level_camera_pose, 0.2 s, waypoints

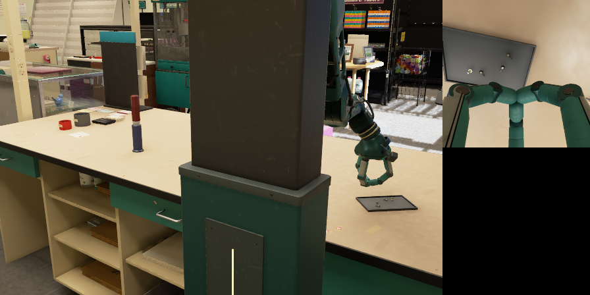R 432 485 1228, 0 100 3, -97 -1 23, 1, tips 0 -8 136, 7 4 137, -9 5 135. Base. Camera 543, 0 28 96, 100 1 0
R608621557500600503403499523001t500500500i500500500m500500500 B500500500

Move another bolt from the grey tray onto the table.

R600624554500600502408499538000t500502499i494498496m505497497
